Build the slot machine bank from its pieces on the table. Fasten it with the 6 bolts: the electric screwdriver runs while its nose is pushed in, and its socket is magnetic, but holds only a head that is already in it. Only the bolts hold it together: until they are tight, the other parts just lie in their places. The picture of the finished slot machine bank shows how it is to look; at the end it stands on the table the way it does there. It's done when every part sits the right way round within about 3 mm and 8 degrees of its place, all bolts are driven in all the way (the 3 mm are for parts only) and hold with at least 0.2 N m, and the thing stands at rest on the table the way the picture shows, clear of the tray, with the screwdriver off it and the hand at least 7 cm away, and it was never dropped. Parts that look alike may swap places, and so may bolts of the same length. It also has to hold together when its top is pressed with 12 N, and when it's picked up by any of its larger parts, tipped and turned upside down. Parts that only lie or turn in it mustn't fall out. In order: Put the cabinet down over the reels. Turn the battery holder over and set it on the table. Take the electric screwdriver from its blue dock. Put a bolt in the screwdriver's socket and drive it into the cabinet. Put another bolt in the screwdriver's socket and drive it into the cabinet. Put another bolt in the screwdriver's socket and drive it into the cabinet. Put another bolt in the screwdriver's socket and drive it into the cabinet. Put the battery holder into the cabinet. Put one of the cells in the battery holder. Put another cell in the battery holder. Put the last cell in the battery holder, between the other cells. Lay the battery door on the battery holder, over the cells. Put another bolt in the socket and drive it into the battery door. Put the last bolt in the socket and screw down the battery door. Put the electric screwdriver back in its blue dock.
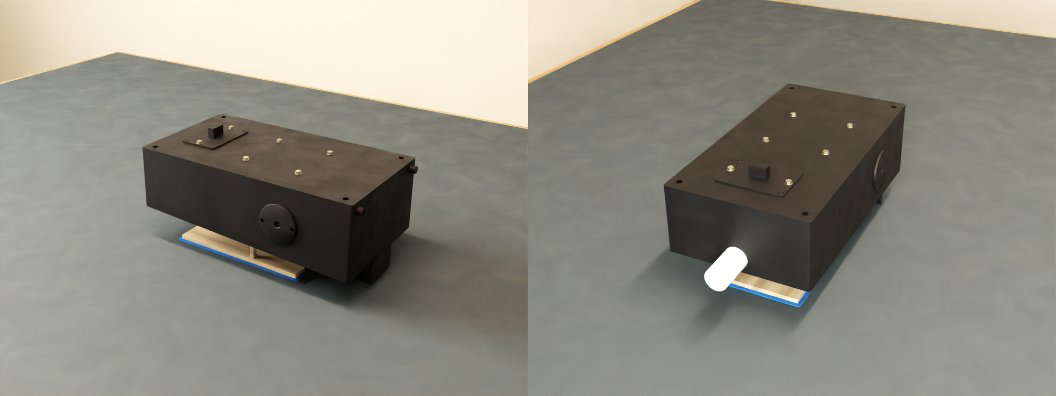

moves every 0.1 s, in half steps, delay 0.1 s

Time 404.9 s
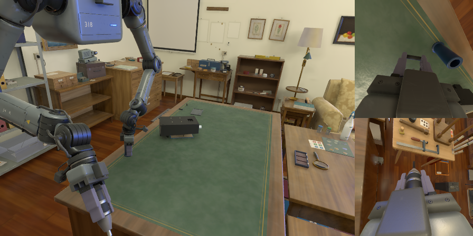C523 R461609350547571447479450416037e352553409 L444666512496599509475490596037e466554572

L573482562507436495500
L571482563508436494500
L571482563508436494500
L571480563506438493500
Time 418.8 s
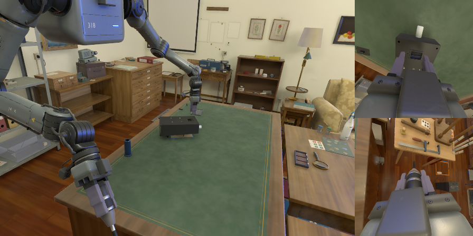C523 R463609355547571447479450416037e353554413 L536644614501600500517499401047e476534598

B494537500
B494543500
B493548500
B492553500
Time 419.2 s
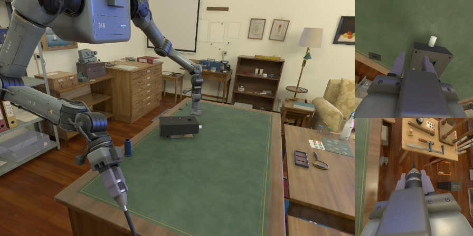C523 R467609372547571447479450416037e357554429 L540644632500600500517500401047e480534614

B491558500
B491561500
B491564500
B490566500
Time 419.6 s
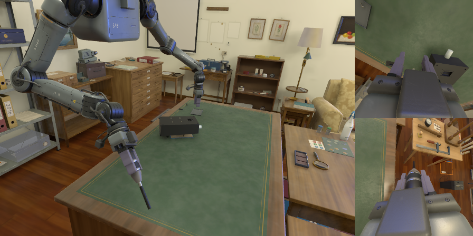C523 R474609398547571447479450416037e364554454 L547644658500600500517500401047e486534639

B490568500
B490569500
B490569499
B490568499
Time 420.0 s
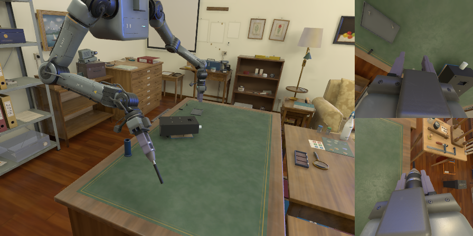C523 R482609428547571447479450416037e372554483 L555644687500600500516500401047e494534668

B490568500
B490566500
B490563500
B491559500
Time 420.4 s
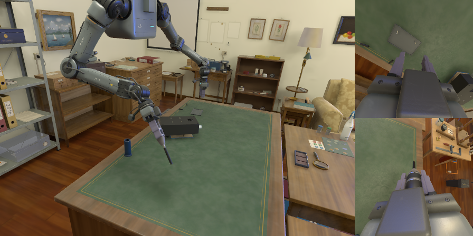C523 R489609458547571447479450416037e380554513 L563643717500600500516500401047e502534698

B492556500
B492552500
B493547500
B494541500
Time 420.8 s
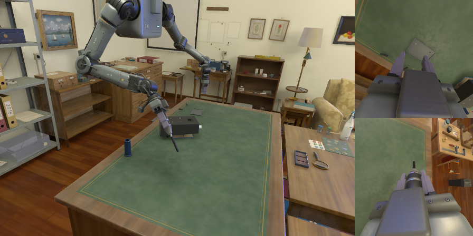C523 R496609482547571447479450416037e386554538 L569643741501600500516500401047e509534723

B495535500
B496528500
B496522500
B497515500
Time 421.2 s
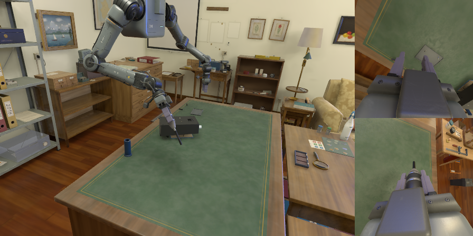C523 R500609496547571447479450416037e390554554 L573643755500600500516500401047e513534738

B499508500
hold
hold
hold
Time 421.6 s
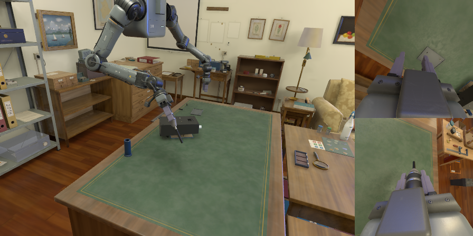C523 R500609499547571447479450416037e391554558 L574644758501600499516499401047e514534743

hold
hold
hold
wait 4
R500502500 L500504500
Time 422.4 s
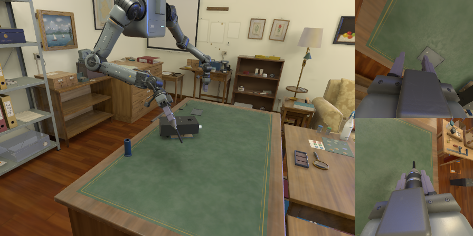C523 R500609499547571447479450416037e391554558 L574644758500600500516500401047e514534743

R500514500e500516500 L500516500e500516500
R500530500e500534500 L499532498e498534501
R500540500e500544500 L499542498e499544503
R500536500e500540500 L500538500e499540503
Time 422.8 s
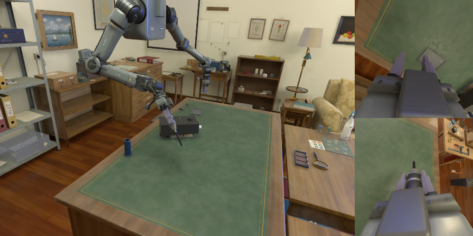C523 R500615499547571447479450416037e391557558 L573649758500600500516499401047e514537742

R500526500e499530498 L503526501e501528502
hold
hold
L499502498
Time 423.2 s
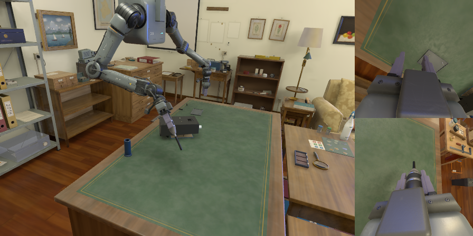C523 R500619499547571447479450416037e391564558 L574653758500600500516500401047e514544743

hold
hold
hold
hold
L500500500
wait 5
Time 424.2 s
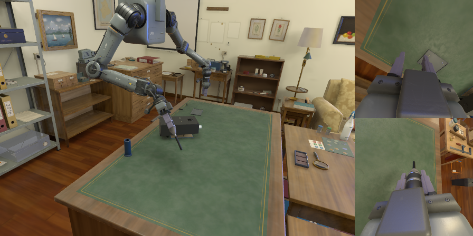C523 R500619499547571447479450416037e391563558 L574654758500600500516500401047e514544743

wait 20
L500500500500500500505
L491502495500512500500
L478506490500526500500
L463510485500540500500
L453514481500554500500
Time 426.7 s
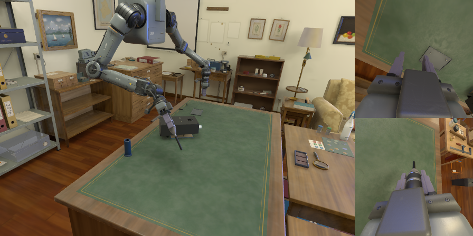C523 R500619499547571447479450416037e391563558 L570654757500600500503500400053e512543744

L447516479500560500500
L445516478500562500500
L445516478500564500500
L445516478500564500500
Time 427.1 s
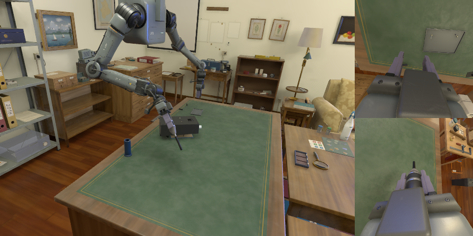C523 R500619499547571447479450416037e391563558 L558658752500600500457500410052e504540750

L444516476500564500500
L445516478500564500500
L445516478500564500500
L445516478500562500500
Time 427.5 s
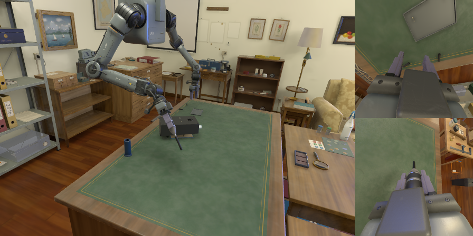C523 R500619499547571447479450416037e391563558 L546662748500600500419500442052e499535754

L445516478498562501500
L445516478500564500500
L447516477500564500500
L445516478500564500500
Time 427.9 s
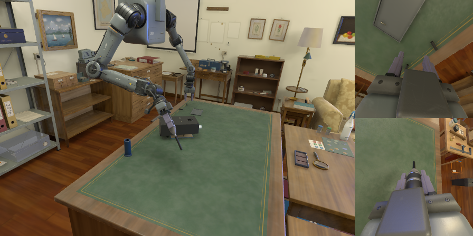C523 R500619499547571447479450416037e391563558 L534665743500600500401500487052e498531757

L447514477500564500500
L445516478500562500500
L450528480500556500500
L457540481500548500500
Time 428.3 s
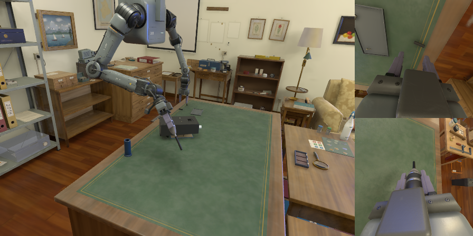C523 R500619499547571447479450416037e391563558 L522669739500600500406500535052e497530758

L475540487500530500500
L491532495
L500522500
L500514500
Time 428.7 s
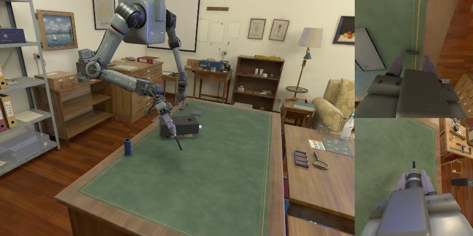C523 R500619499547571447479450416037e391563558 L517677737500600500414500552052e495536754

L500508500
L500504500
hold
hold
hold
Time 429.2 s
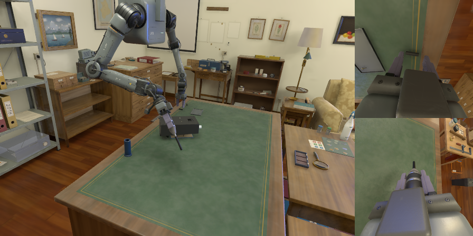C523 R500619499547571447479450416037e391563558 L517679737500600500414500551052e495539753

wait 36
L502504499
L506516498
L507526497500502500500
L507522497
L504514500
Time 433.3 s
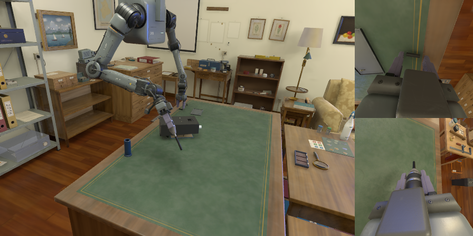C523 R500619499547571447479450416037e391563558 L518682736500600500415500552052e495542751

L503508501
L499506498
hold
hold
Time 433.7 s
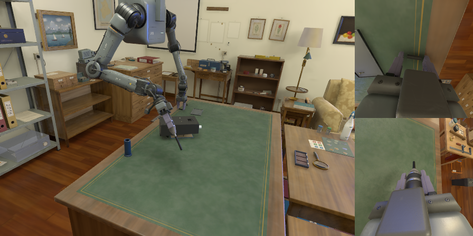C523 R500619499547571447479450416037e391563558 L519684736500600500415500552052e494544749

L503500501500500500460
L502500499500500500460
L499500498500500500460
hold
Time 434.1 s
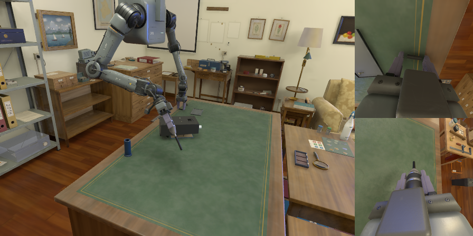C523 R500619499547571447479450416037e391563558 L519684736500600500415500552052e495544749

L500500500500500500460
L502500499500500500490
L502500499500500500490
L500500500500500500490
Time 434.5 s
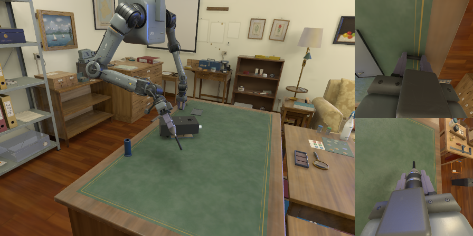C523 R500619499547571447479450416037e391563558 L519684736500600500415500552037e495544749

hold
L500500500
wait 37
L500490500
L500472500
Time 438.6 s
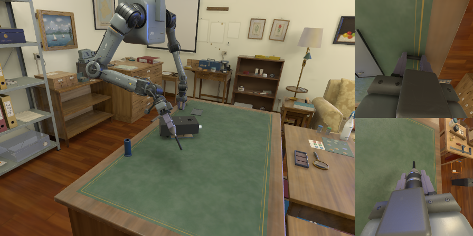C523 R500619499547571447479450416037e391563558 L519684736500600500415500552037e495544749

R500498500 L501458493500496500500
L503454472497486499500
L506456447497476499500
L510462426497466499500
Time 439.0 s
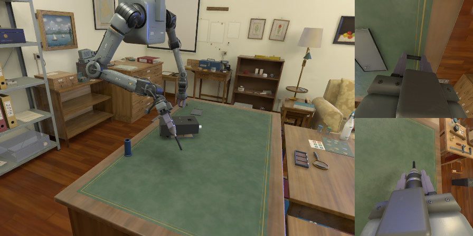C523 R500619499547571447479450416037e391563558 L519676734500600500412500548037e495537754

L513468414497458499500
L513470409497454499500
L515470409497456499500
L515470409497456499500
